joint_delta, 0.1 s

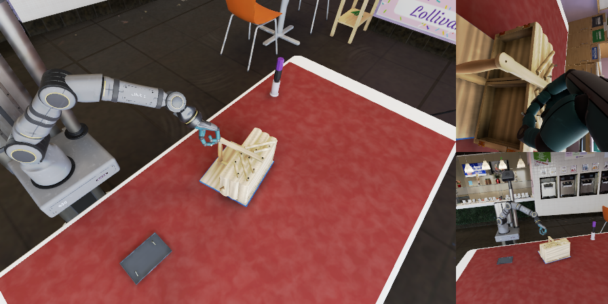R joints -52 36 5 79 -39 32 12, 442 442 190, 36 -25 -90, 49 87 -5, 0, tips 15 34 90, 16 44 91, 6 36 59. Torso joints 517. Base. Camera 892 18 946, -40 46 -79, 74 67 1

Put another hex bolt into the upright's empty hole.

R463517477477469512532501t500501500i500499499m500500500 B500500500
